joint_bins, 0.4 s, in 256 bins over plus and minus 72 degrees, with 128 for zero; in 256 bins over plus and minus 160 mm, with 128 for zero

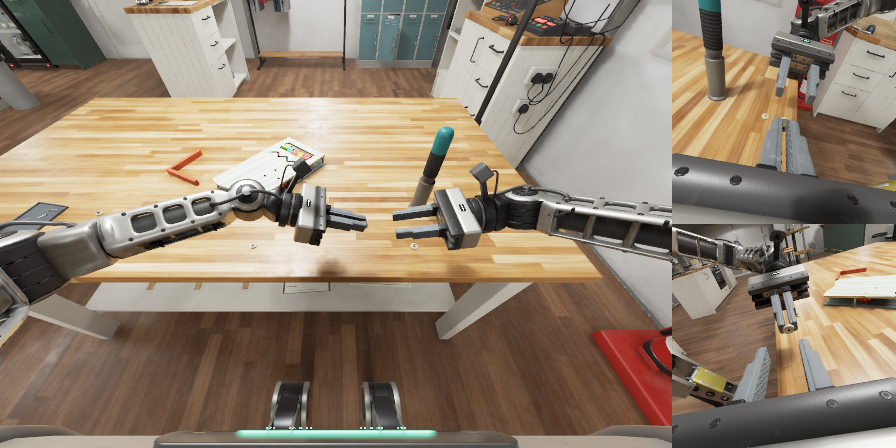R joints 72 64 -102 101 -8 47 -112, 400 -123 134, 2 98 -22, 100 -2 -2, 35. L joints 55 39 -78 102 -56 30 -66, 409 -45 127, 1 -95 -30, -100 -2 3, 7. Torso joints 362. Base. Head 0 50. Camera 117 0 471, 64 0 -77, 0 -100 0

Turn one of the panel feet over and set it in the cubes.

112 119 138 120 145 137 108 80 101 121 153 120 150 142 91 1 128 128 128 128 128 128
